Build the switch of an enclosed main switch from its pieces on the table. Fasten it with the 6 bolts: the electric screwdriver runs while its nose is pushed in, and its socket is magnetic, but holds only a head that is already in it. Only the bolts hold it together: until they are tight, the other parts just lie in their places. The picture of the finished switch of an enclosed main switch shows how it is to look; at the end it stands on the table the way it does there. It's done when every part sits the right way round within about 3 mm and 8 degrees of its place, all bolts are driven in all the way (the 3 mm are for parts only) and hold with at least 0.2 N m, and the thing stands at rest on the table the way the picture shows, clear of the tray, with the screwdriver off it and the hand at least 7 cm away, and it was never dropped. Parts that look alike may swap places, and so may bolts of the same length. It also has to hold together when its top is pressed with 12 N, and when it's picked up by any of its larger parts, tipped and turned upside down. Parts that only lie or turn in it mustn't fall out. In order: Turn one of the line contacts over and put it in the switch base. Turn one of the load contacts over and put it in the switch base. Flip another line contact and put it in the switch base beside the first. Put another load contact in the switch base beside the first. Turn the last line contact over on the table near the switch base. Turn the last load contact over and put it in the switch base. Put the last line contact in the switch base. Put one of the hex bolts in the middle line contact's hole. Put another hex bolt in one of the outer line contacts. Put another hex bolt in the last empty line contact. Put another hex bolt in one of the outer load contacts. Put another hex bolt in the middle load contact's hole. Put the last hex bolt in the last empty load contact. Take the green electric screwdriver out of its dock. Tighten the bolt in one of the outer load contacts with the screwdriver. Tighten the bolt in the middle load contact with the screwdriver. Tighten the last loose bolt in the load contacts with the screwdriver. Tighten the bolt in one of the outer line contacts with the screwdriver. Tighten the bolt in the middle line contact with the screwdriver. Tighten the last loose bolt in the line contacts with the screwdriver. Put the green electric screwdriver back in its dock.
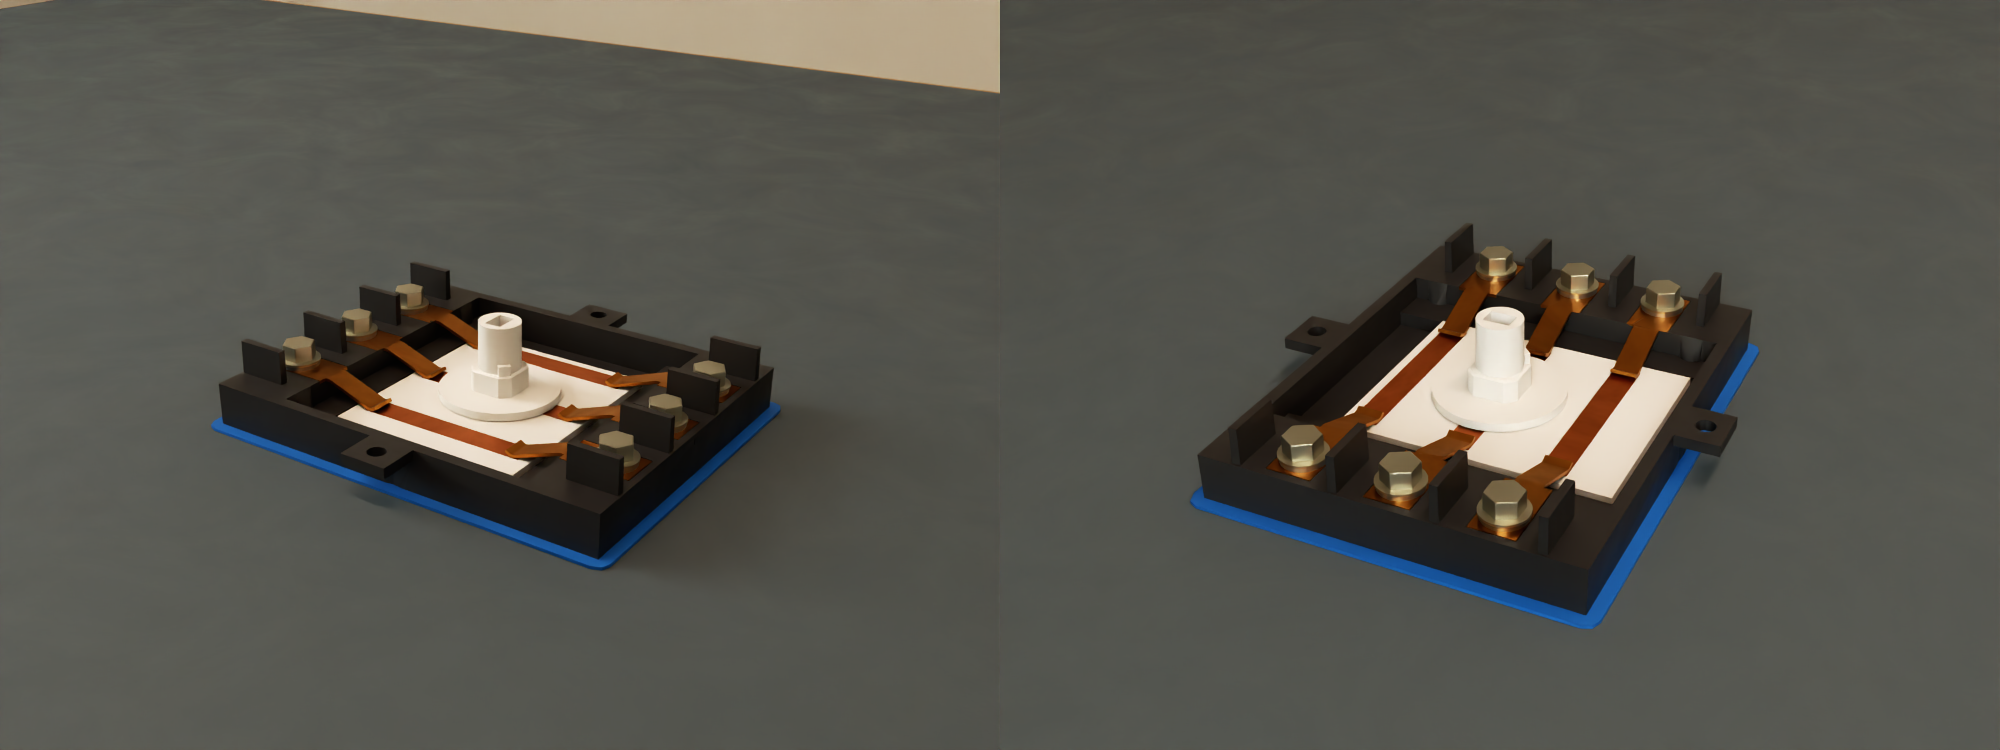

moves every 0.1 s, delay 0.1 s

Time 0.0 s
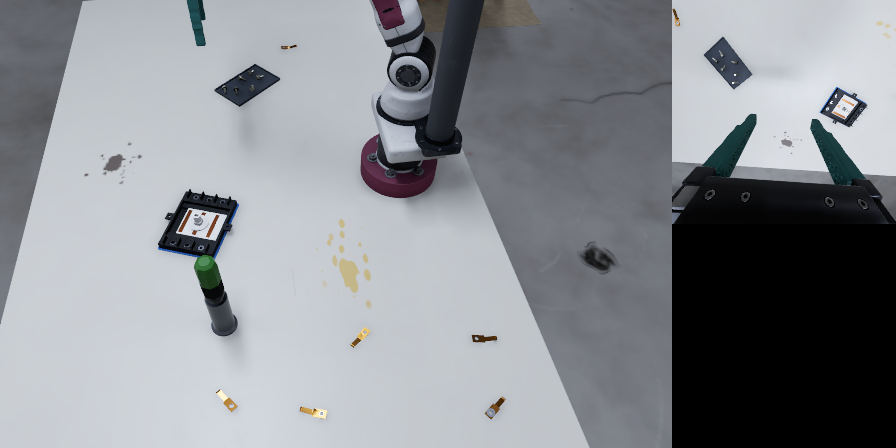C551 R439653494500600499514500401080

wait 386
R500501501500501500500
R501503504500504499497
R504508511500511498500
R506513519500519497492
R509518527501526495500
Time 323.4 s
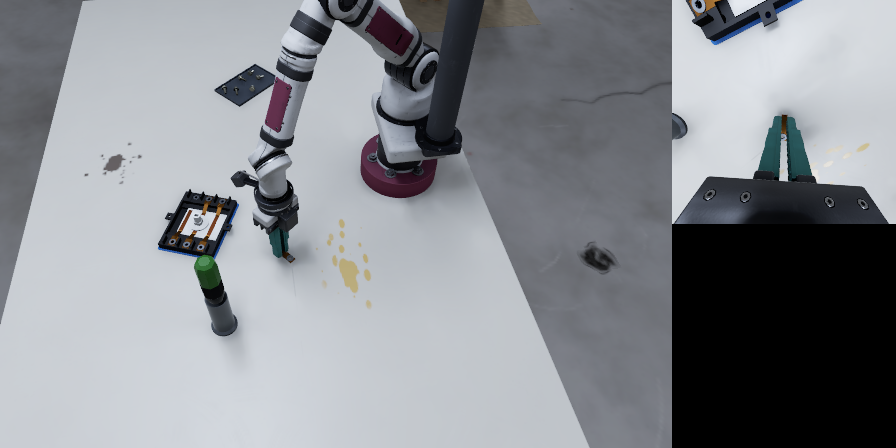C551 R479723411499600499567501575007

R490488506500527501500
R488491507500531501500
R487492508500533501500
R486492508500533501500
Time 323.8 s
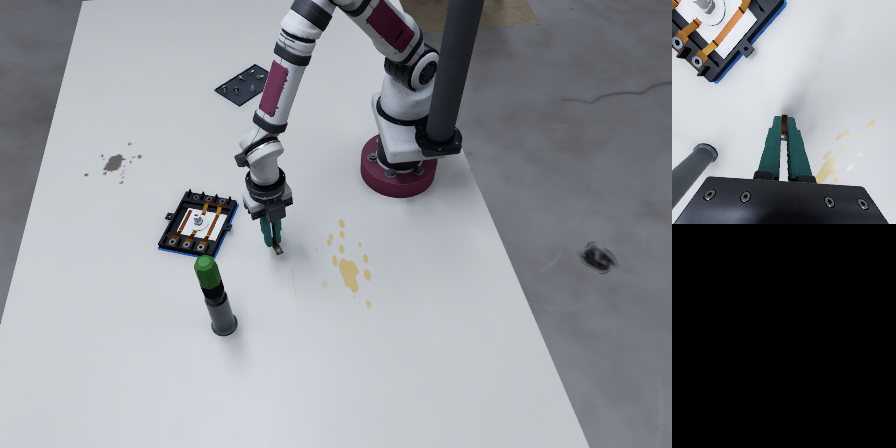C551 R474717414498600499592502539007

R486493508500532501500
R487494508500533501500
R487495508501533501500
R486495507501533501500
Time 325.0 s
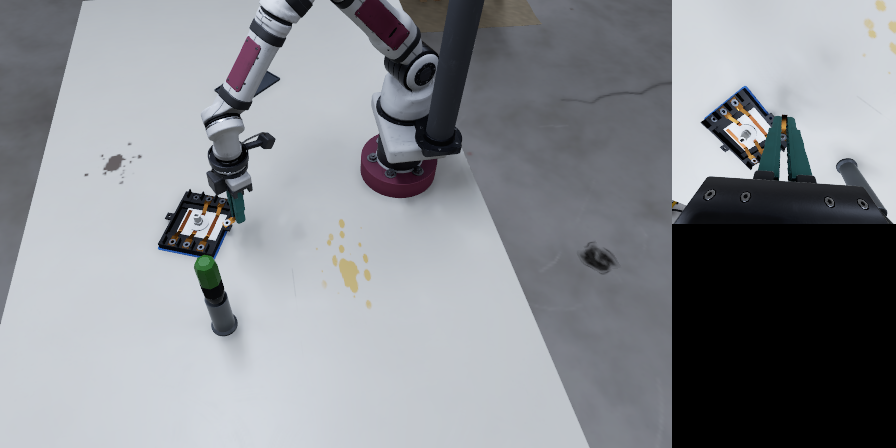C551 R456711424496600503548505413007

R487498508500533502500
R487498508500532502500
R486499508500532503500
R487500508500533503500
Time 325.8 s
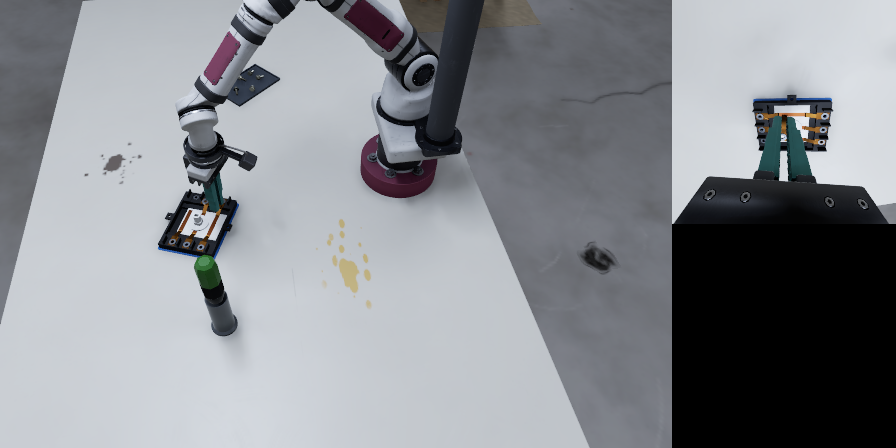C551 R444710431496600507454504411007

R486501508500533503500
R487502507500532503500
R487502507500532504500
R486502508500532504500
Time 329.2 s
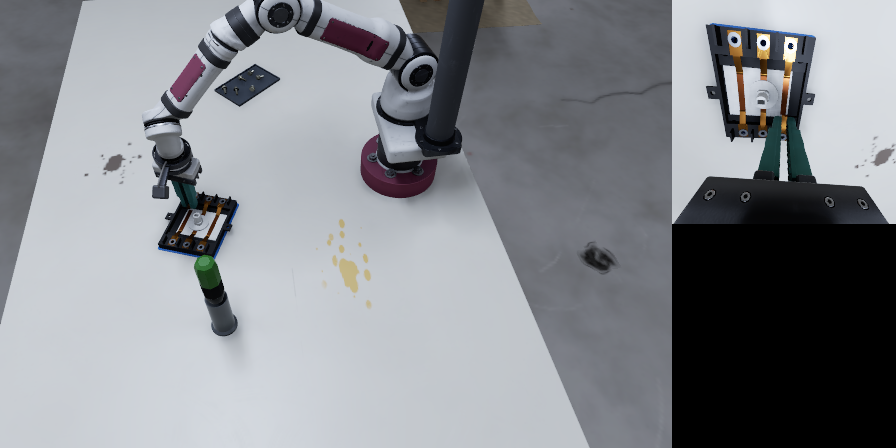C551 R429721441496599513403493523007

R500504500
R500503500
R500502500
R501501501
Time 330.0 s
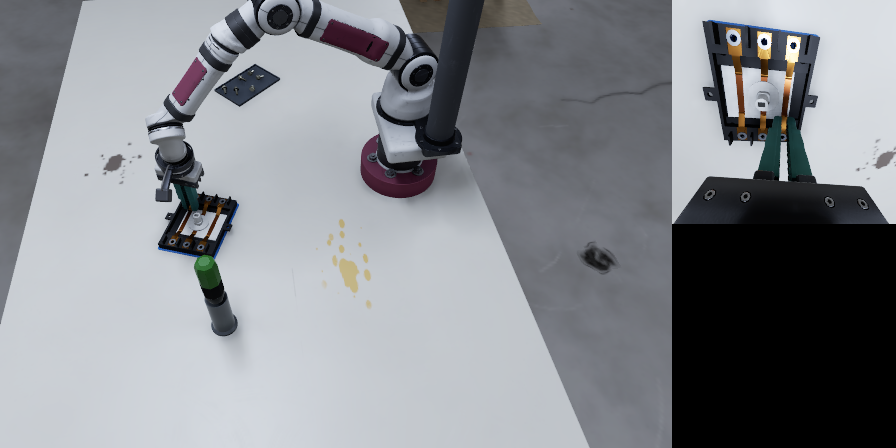C551 R429723441495599513403493522007

R501501501500500498500
R501501500499500496500
R501501499499500496500
R500500499499500496500
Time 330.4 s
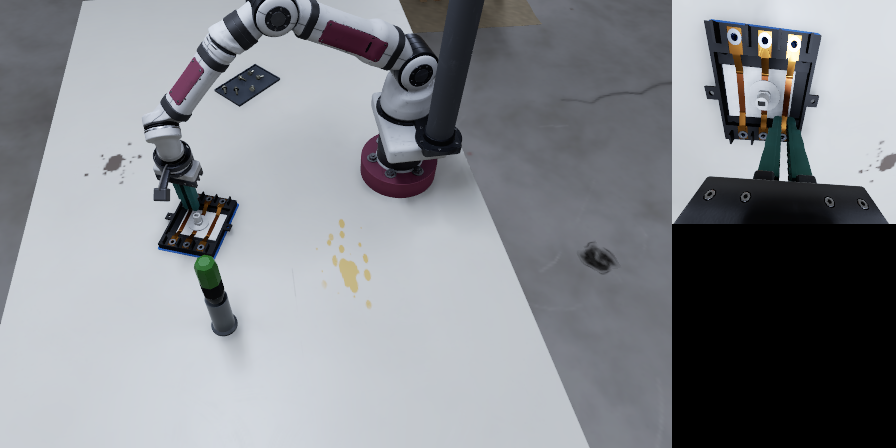C551 R429723441500599512403497522007

R500500500499500497500
hold
R500500500500500500514
R500500500500500500507
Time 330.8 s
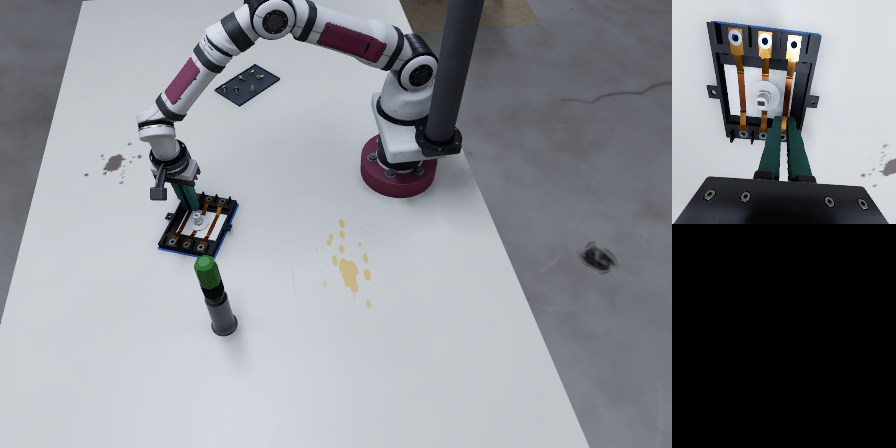C551 R429723441502599511403500522007

hold
hold
hold
hold
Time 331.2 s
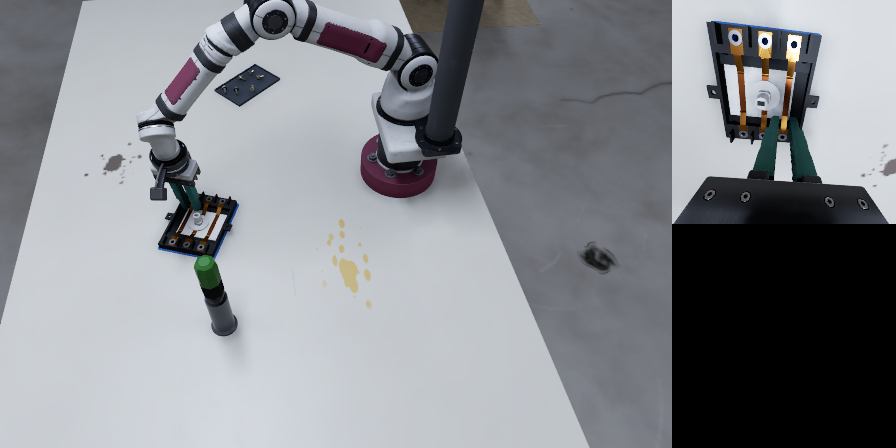C551 R429723441502599511402500522014

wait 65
R500499500
R500496500
R500490501
R501486503
R502483510500501499500
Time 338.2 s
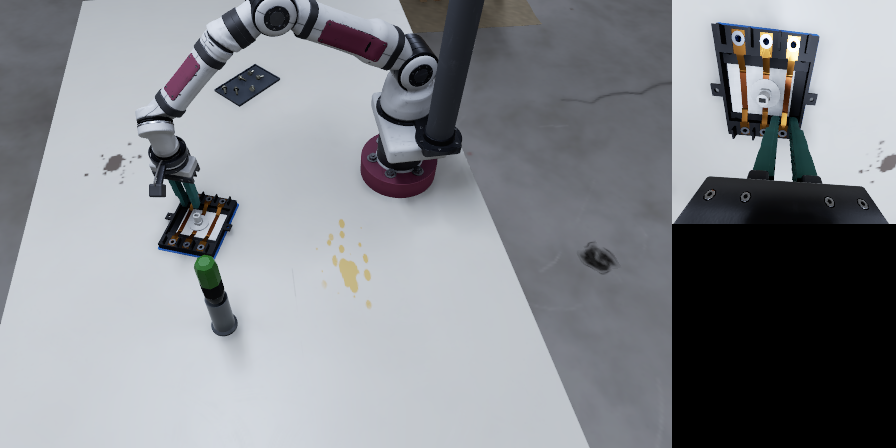C551 R430719442502599511403500522014

R504483520501503498500
R507487534501505497500
R509491545502506497504
R510494551502507497500
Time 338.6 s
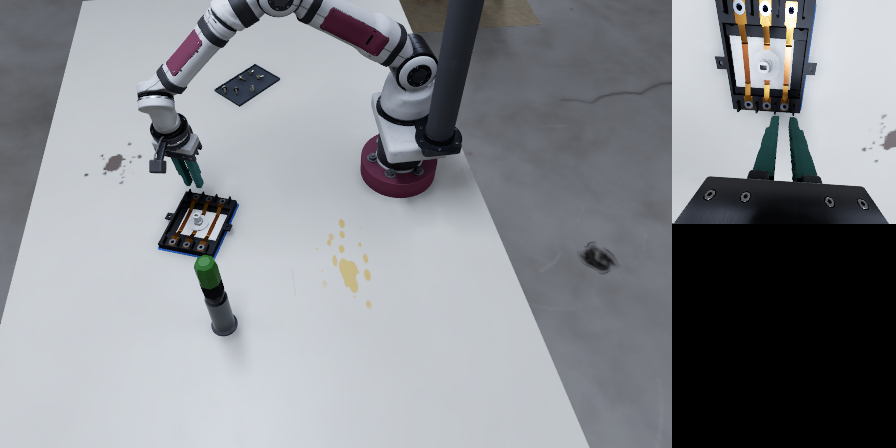C551 R432714453505599511404502527014

R511496553501508497500
R511498553501508497500
R511498554501508497500
R513499555501509497500
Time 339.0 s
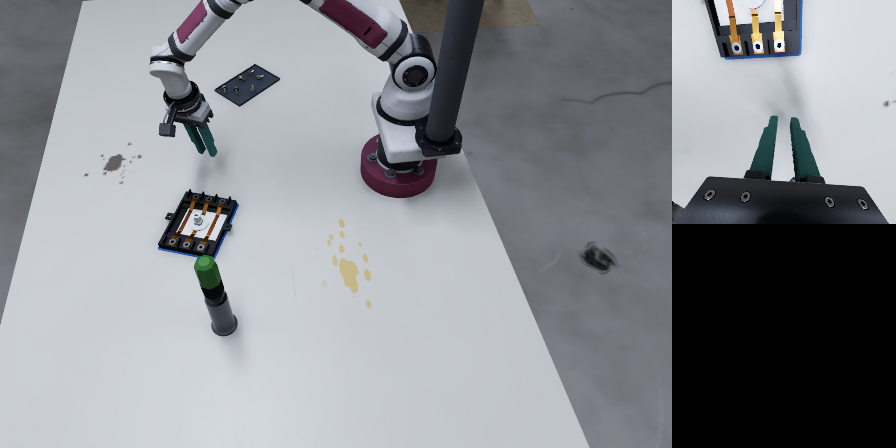C551 R437712478511599511408506539018

R513500555502509498503
R512500554502509499500
R511500553501509500500
R511501554501510500496
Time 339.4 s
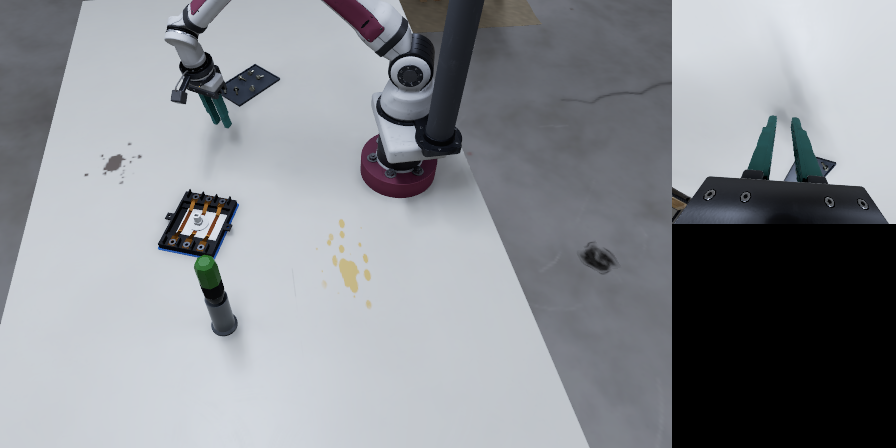C551 R442712498514599510414507550021

R512501556502510500497
R513502555502509501500
R512504554502508501500
R512505554503508501500
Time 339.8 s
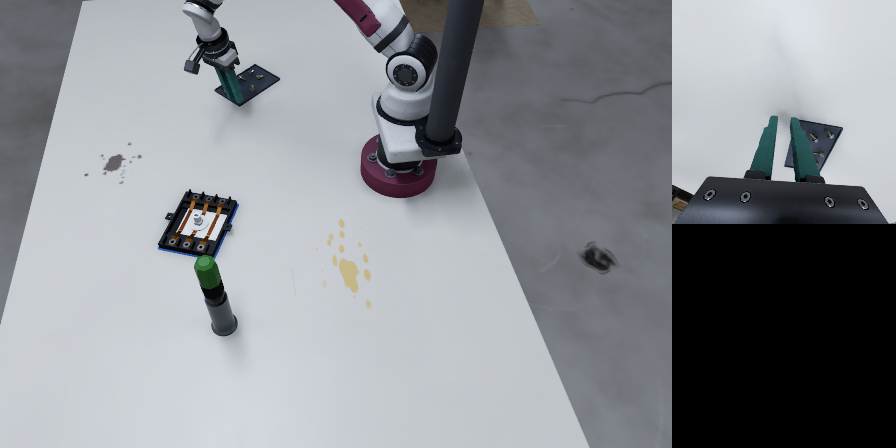C551 R448713524514599508422506563018

R511505554503508502500
R511506552503507502500
R510508548503506502500
R508510537503505502500
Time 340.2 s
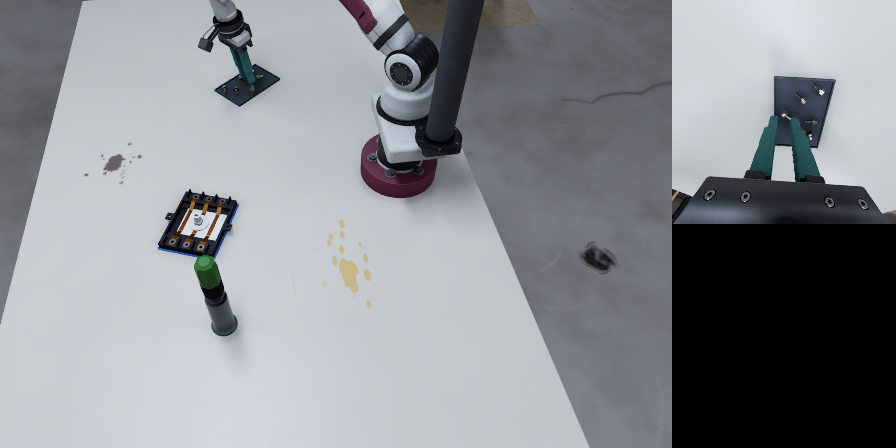C551 R452715546512599509430502571018

R505511524
R502508513502501501500
R500504505
hold
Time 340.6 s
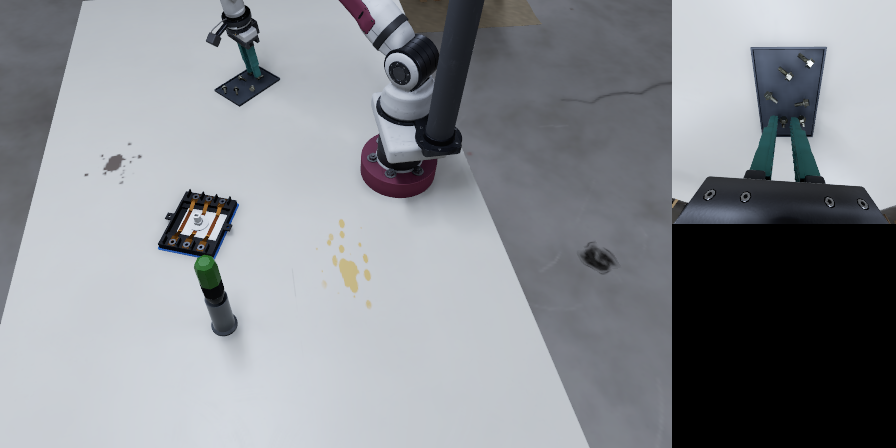C551 R454719552511599511432500573018

hold
hold
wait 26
R500501500
R500502500500499500500
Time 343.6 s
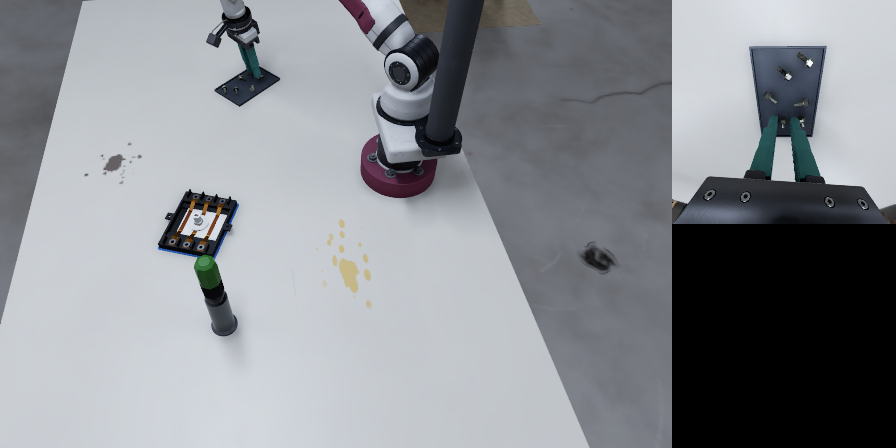C551 R454719552511599511431499573018

R501506500500497500500
R501509499500496500500
R500509499500497500500
R500508500
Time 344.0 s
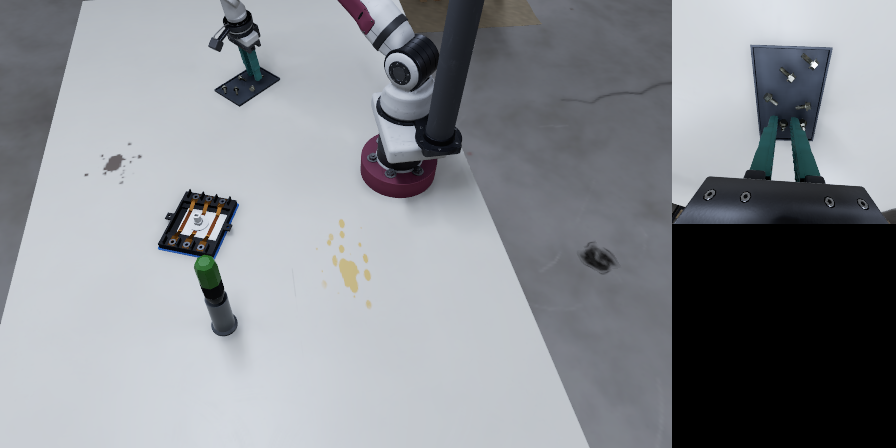C551 R454722552511599512428499570018

R500505501
R500503500
hold
hold
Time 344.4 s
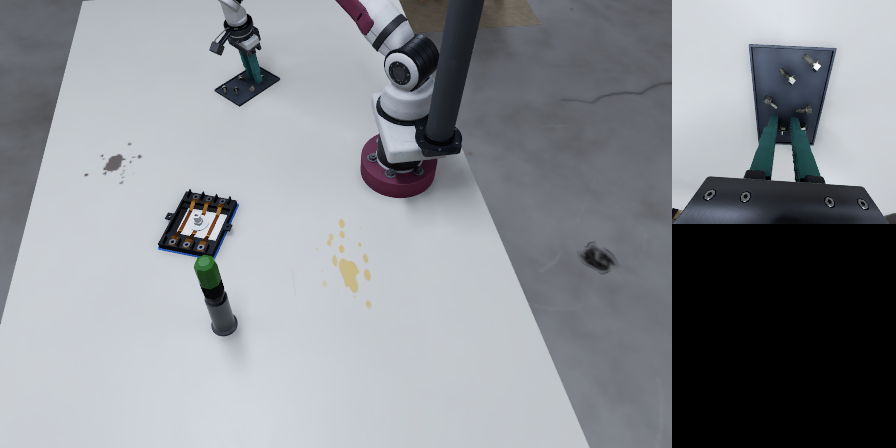C551 R454724552510599512428499570018

R500500500500499500482
hold
hold
hold
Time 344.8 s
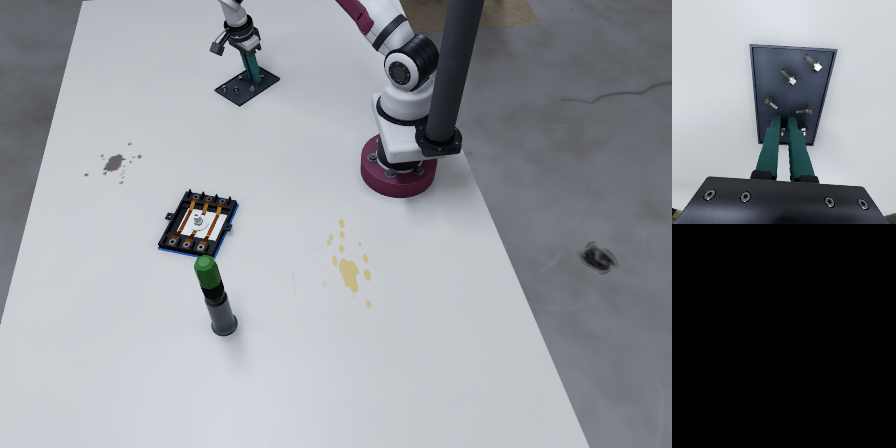C551 R454724552510599512428499569010

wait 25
R500498500
R500496499
R500491497499500500500
R499486491497499500500
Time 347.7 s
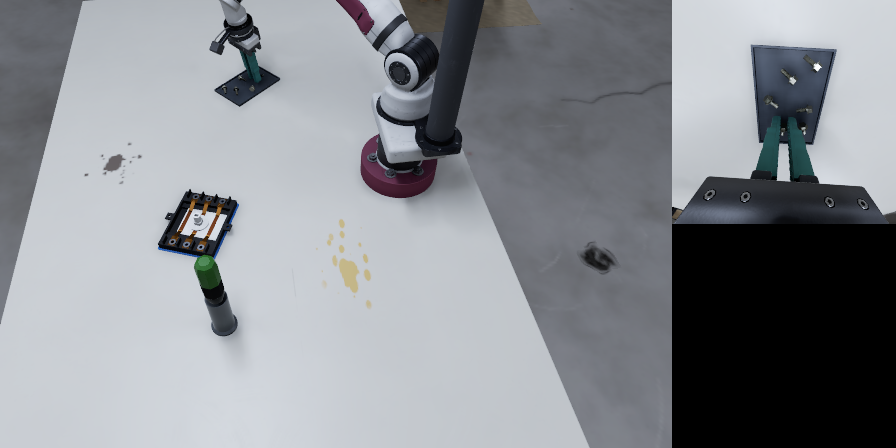C551 R454722551510599511428500569010

R497484479494497500500
R495485466490495501500
R494488455487493501500
R492489449484492502500
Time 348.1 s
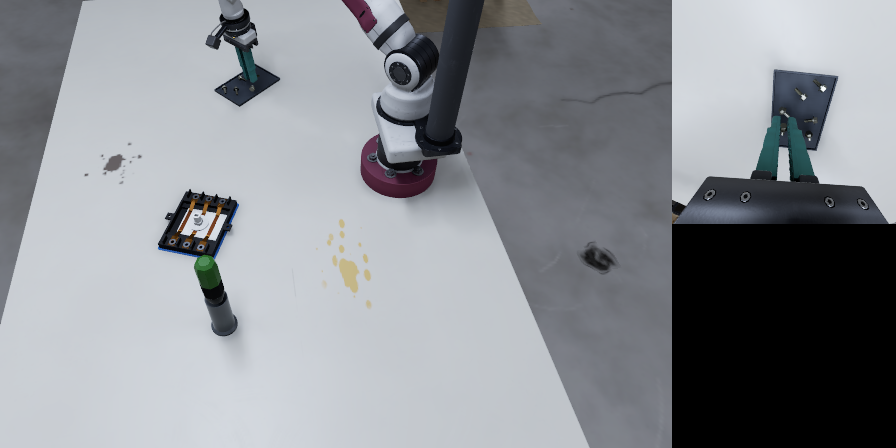C551 R452716541509600503424505565010

R492490446483491503500
R492492445482491504500
R492493446482491504500
R492494447482491504500
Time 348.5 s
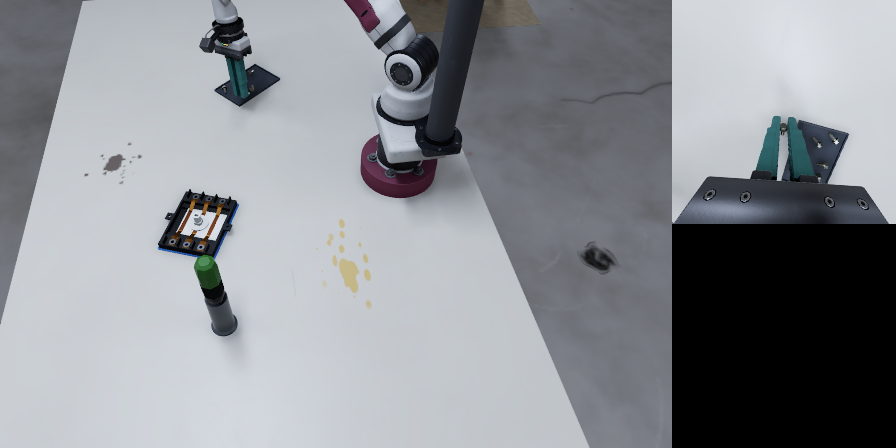C551 R449712518505598481416515552010

R492494446482491505500
R492494445481492505500
R492494445481492505500
R491495445481492506500
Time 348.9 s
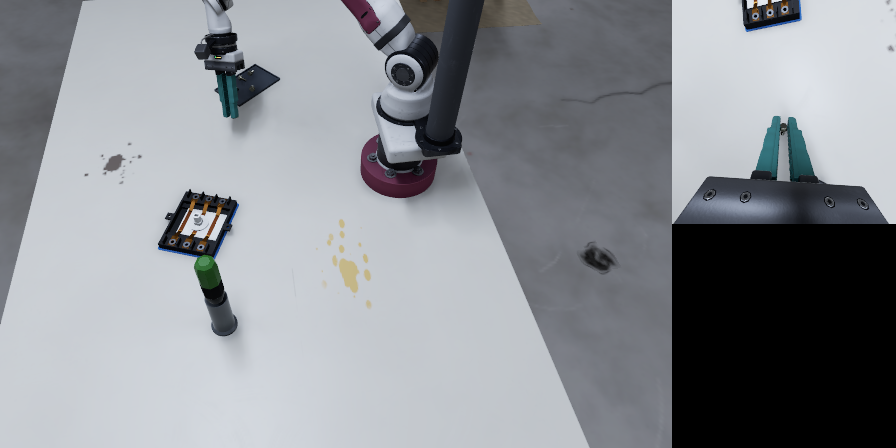C551 R445710492503589455408520534010

R491495445481492507500
R492496445481492507500
R492497446482493507500
R492498446482493507500
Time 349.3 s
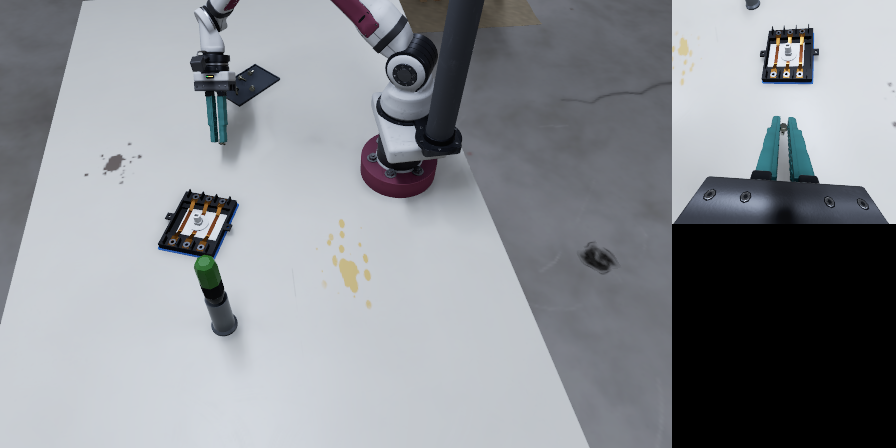C551 R442708472502577437404518520010

R492499446482494507500
R492500450483495507500
R493505459486496506500
R495510470490497505500
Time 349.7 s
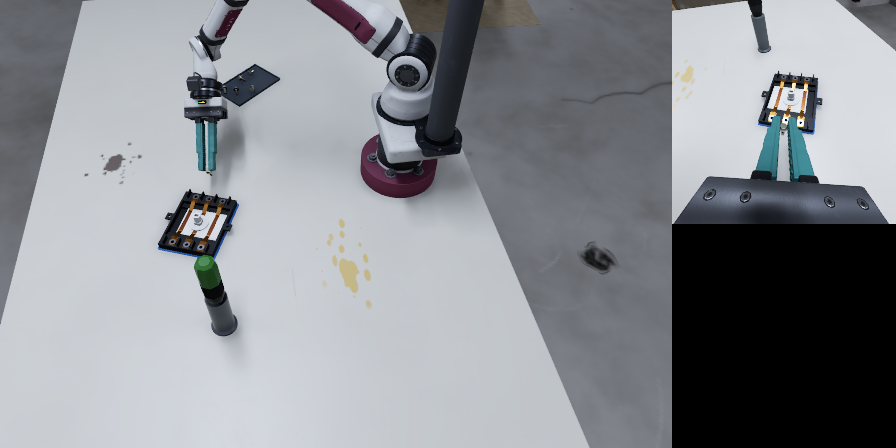C551 R438708450502561420401512507010

R497513483494499503500
R499512493
R500509498
R500504499
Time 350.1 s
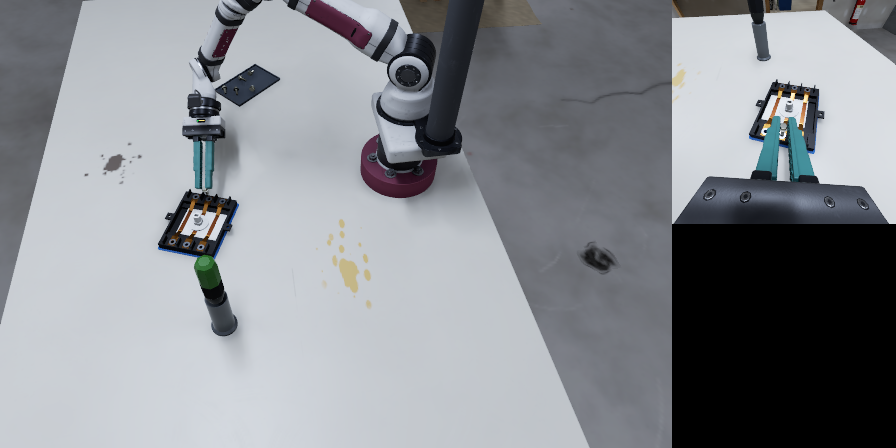C551 R437713444501555416400509505010

hold
hold
R500501500
hold
hold
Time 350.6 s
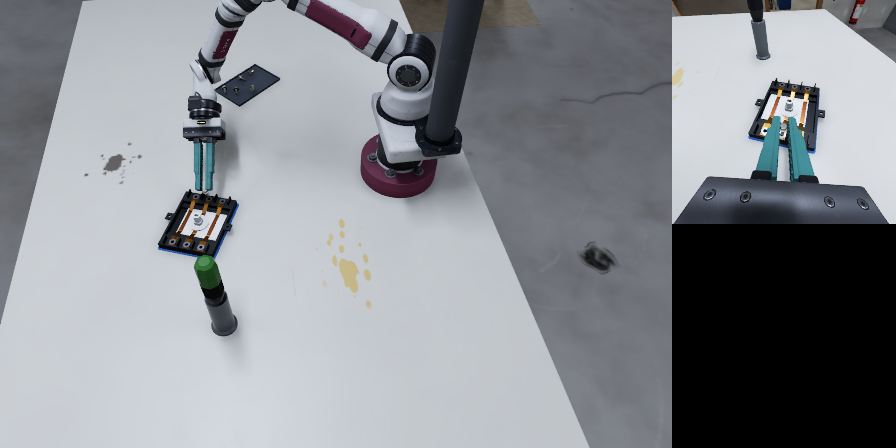C551 R437714443501555416400509505010

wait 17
R501503499499500499500
R502505499
R501504499499500499500
R500503500
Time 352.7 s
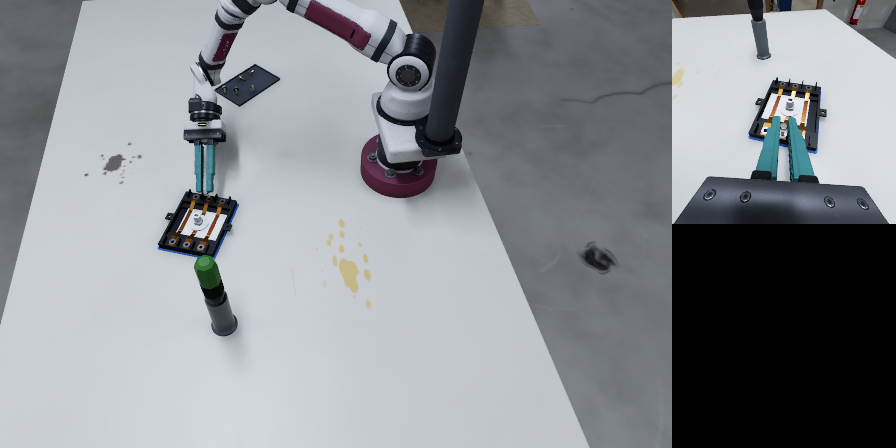C551 R437715443502554416401510505010

R500502499
R499501499
R499501499
R499501499
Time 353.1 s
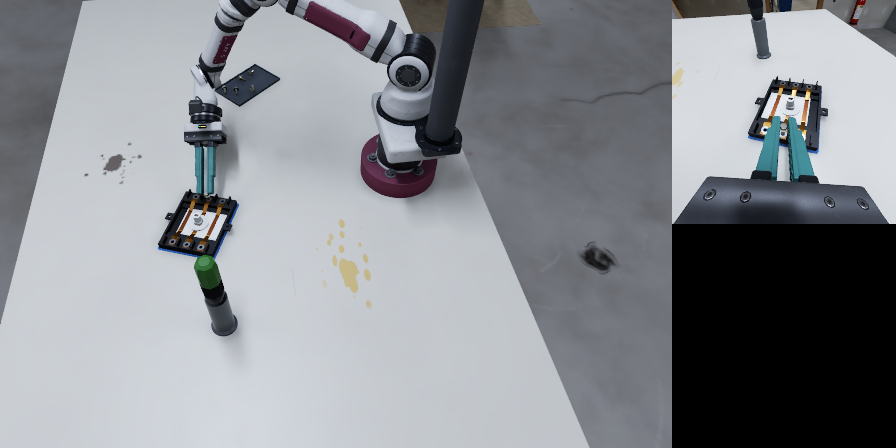C551 R437716443502554416401510504010

R500500500497500502500
R501500501494500504500
R501500502492500505500
R501500502492500505500
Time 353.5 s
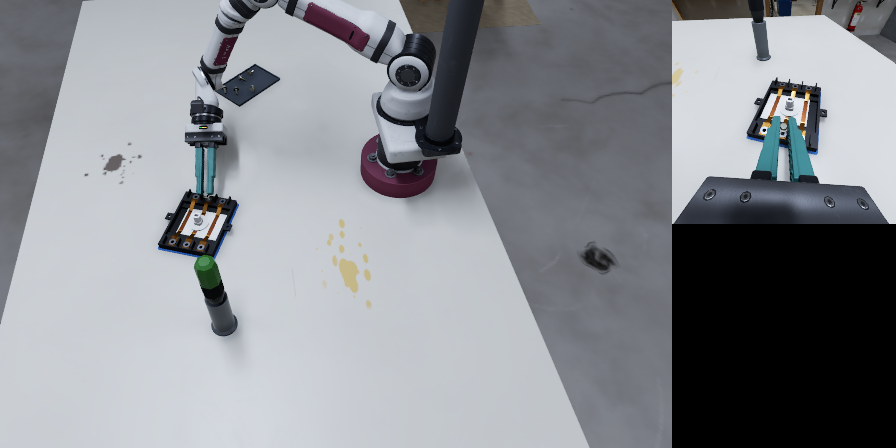C551 R437716443500549413400507504010

R501500502494500505500
R501500501496500503500
R501501501498500501500
R500502500
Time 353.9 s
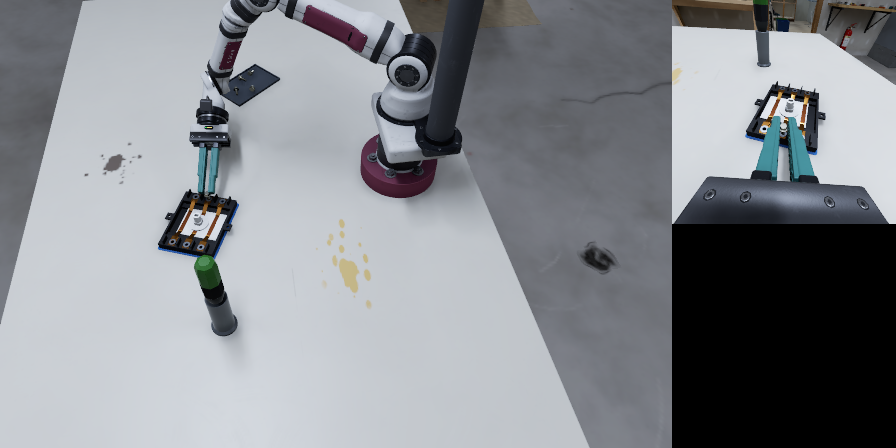C551 R438716443497542409400502504010

R500503500
R500503500
hold
hold
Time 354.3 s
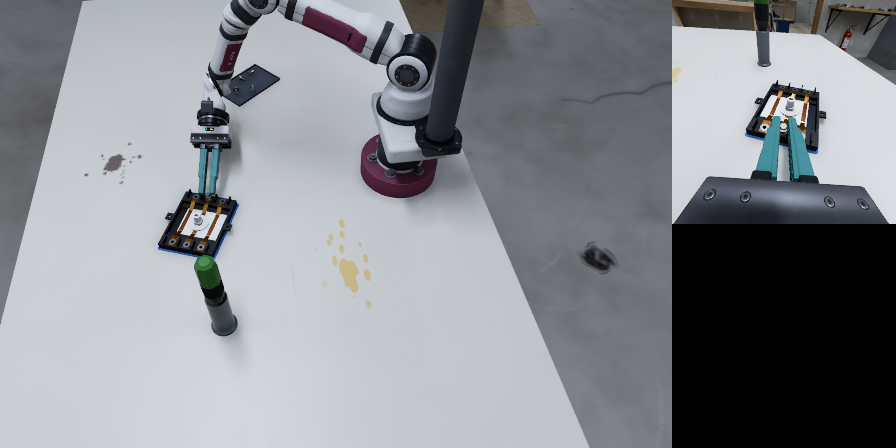C551 R438717444497541409400501503010

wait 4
R500500500500500500514
R500500500500500500507
hold
hold
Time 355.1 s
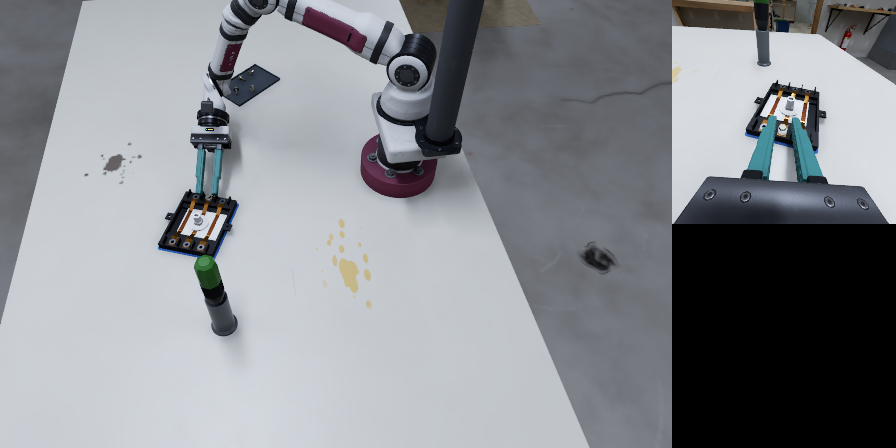C551 R438717444497542409400501504024

hold
hold
hold
hold
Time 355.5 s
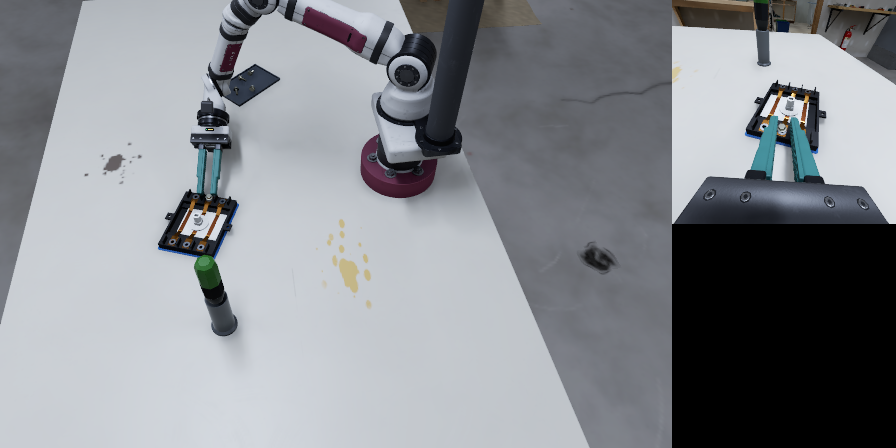C551 R438717444497542409400501504017

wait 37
R500499500
R500497501
R500492505501500500500
R501489511503500499500
R502492525508501497500
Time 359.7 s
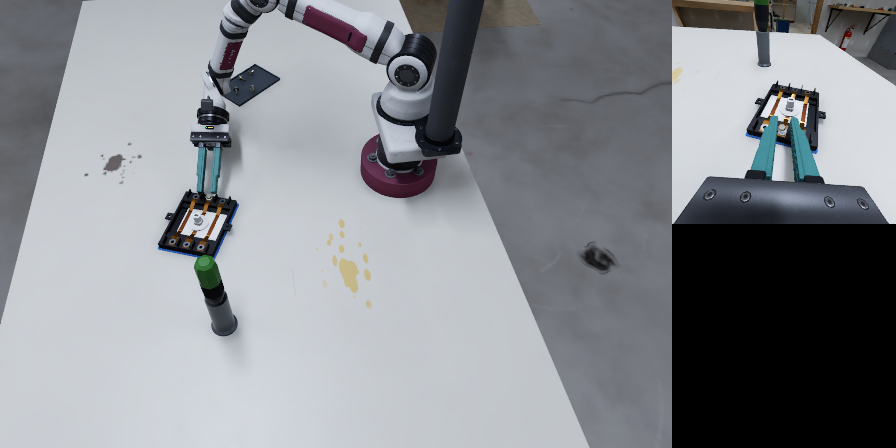C551 R438715445497543410400501504017

R503496538512501496500
R505499547515501495500
R506501553518502494500
R505502556519502494500
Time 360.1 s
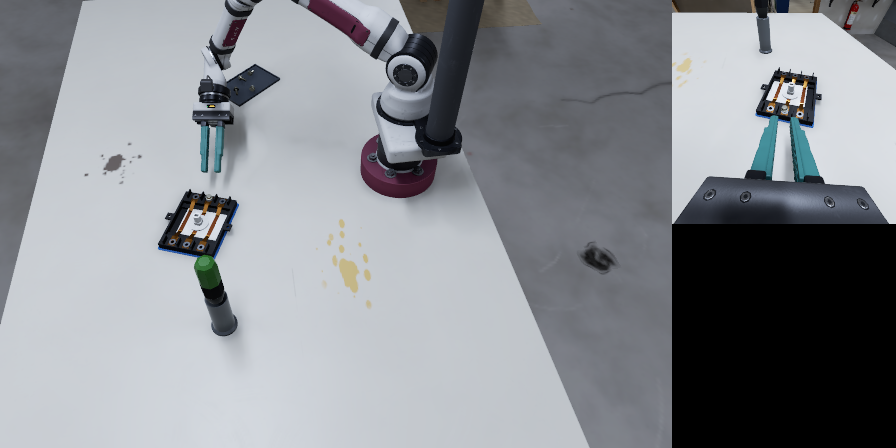C551 R440713462498558419400507507017

R505503556520502494500
R505502556521503495500
R505502557521504495500
R505502557521504495500
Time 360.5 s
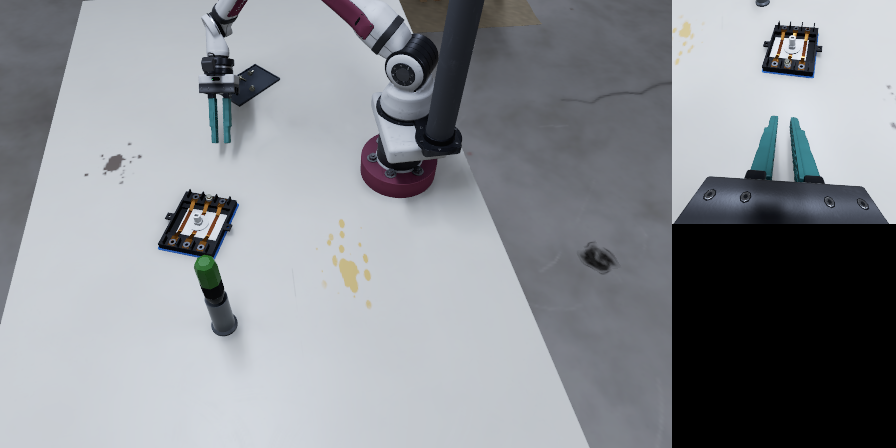C551 R442714486500579438402512514017

R504503557521504495504
R503503557522505496500
R504502557522506496500
R504501557521506496500
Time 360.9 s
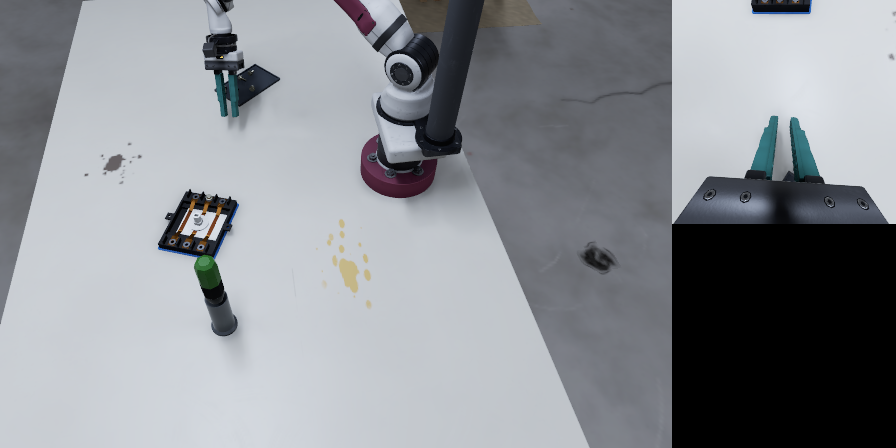C551 R444715510502593463404512525021

R504502557520506496500
R505502557520506497500
R505502557520506498500
R505503556520506499500
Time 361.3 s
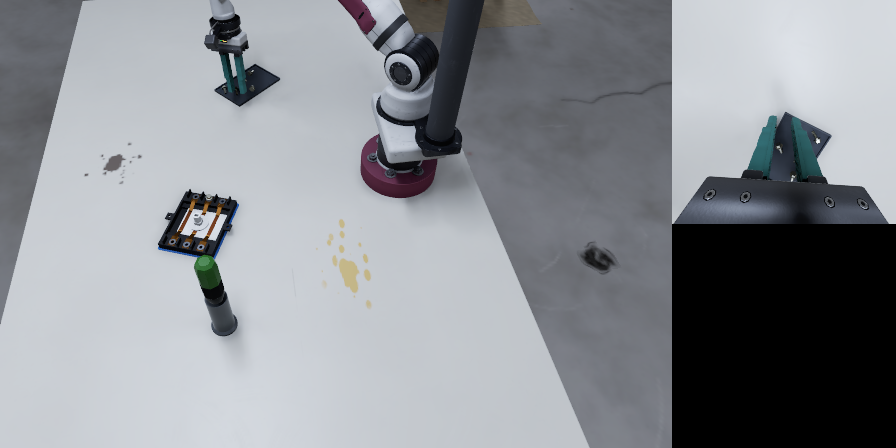C551 R446715534505599490407509537021

R504504552518505499503
R503506541514504499500
R502507528510503500500
R501506515506502500500
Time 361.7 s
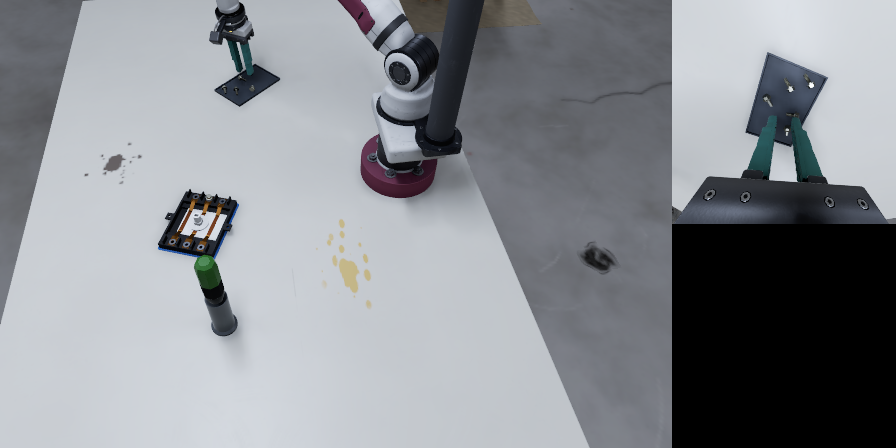C551 R448717552507599509410502544021

R500503506503500500503
R499502501502500500503
R499501500501500500495
R500500500
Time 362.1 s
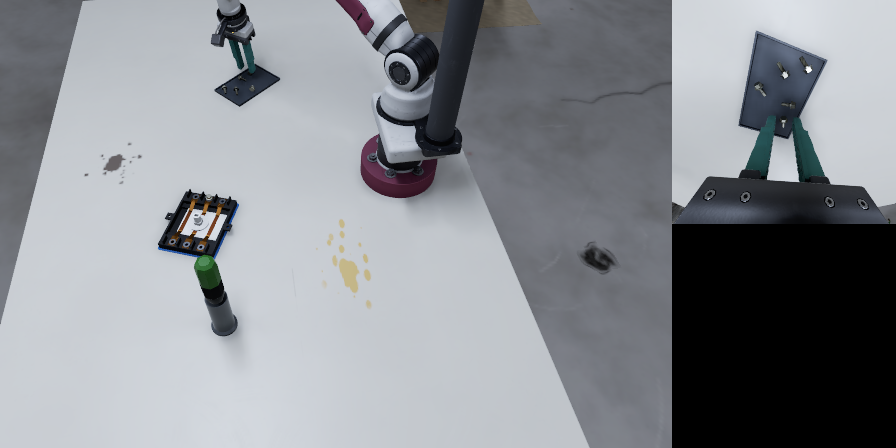C551 R448719556507599515411499546019

hold
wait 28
R500501500
R500502500500499500500
R500504500500497500503
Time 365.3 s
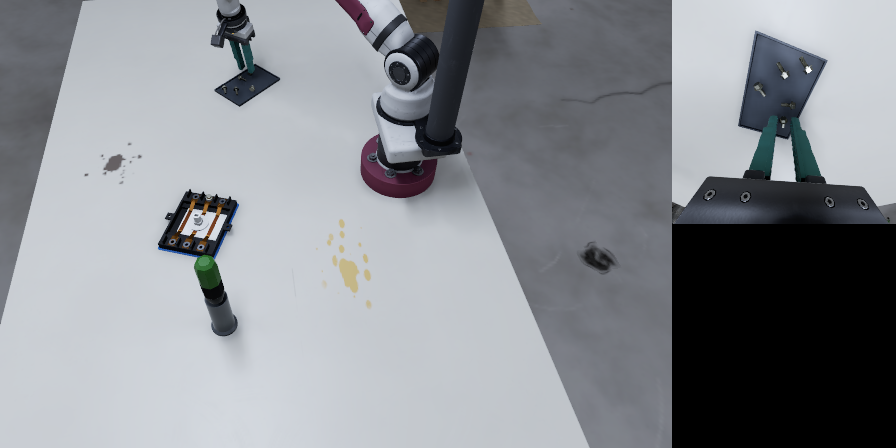C551 R448719556507599515411499545019

R501508500500496500500
R501510501500496500500
R500510501500498500495
R500507500
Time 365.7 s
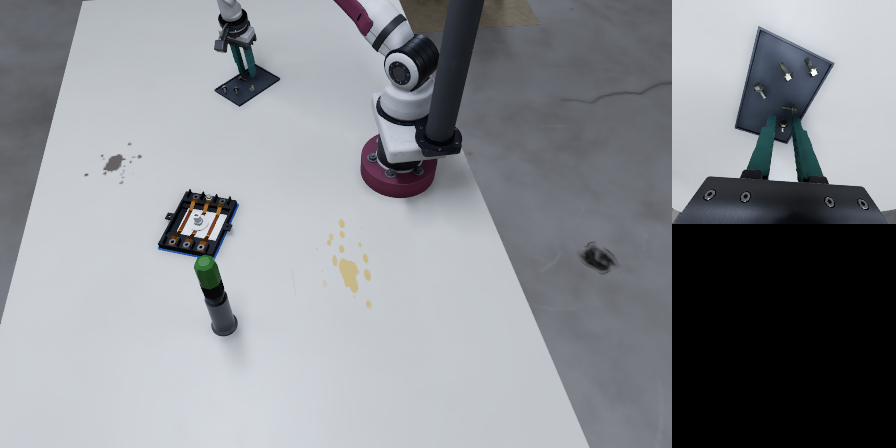C551 R448722557506599515409500541022

hold
R500501500
hold
R500500500500499500483
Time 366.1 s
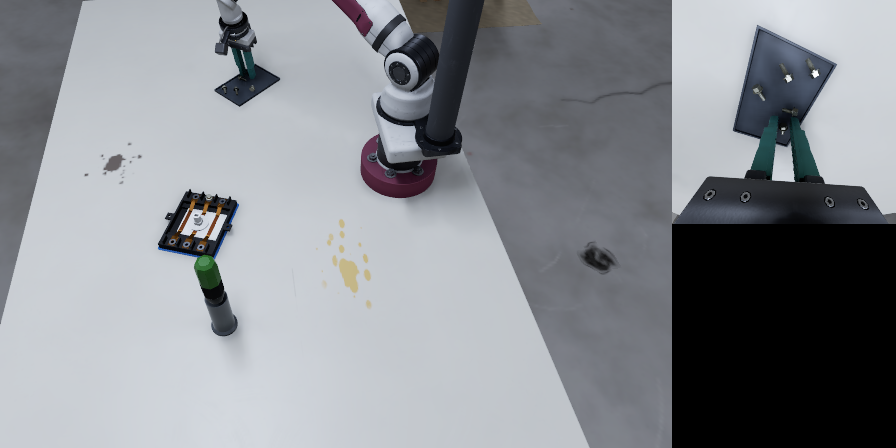C551 R448724556506599515409499541017

hold
hold
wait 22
R500498500
R500492497
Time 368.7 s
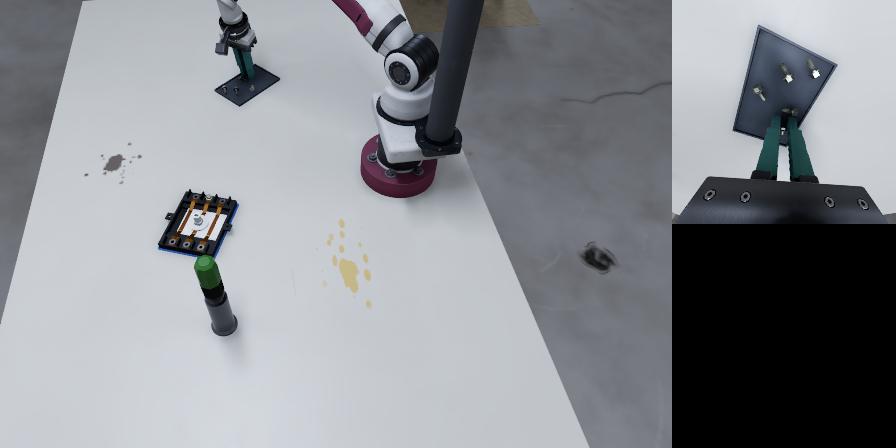C551 R448724556506599515408500540010

R499487492498500500500
R497485481495498500500
R496485468491496500500
R494486456488495500500
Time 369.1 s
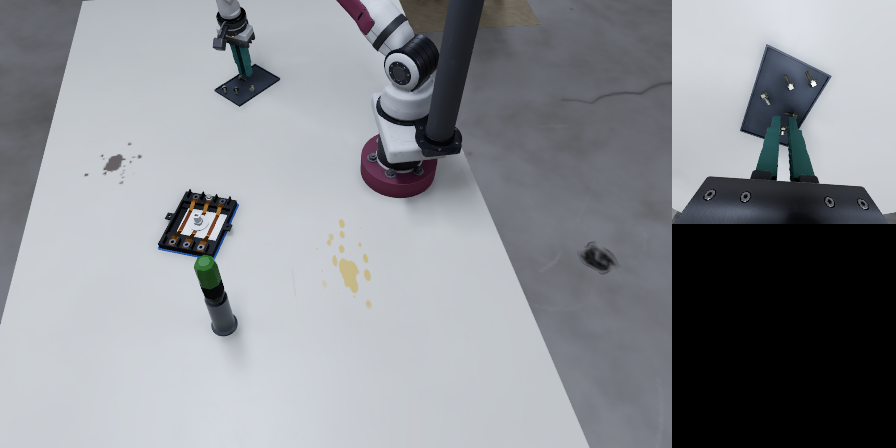C551 R447718551505599511407501538010

R492488448486494499500
R491490445484494500500
R492491445483493501500
R492492445483493501500
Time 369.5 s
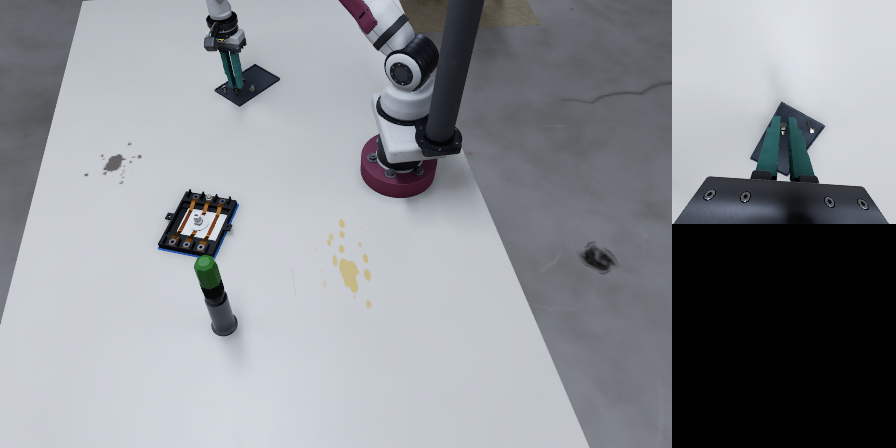C551 R444713526505599489404508527010

R491493444483493501500
R491494445482493501500
R491494445482493502500
R492495445482493502500
